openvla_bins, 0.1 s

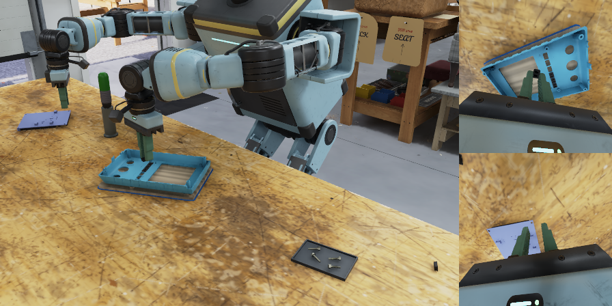R -555 -168 1516, 0 90 43, 23 42 -88, 25. L -214 3 1161, 1 90 44, -67 -32 67, 12. Base. Camera 597, -1 -90 -44

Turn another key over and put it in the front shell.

139 124 142 128 140 133 59 122 130 130 128 105 117 0 128 128 128
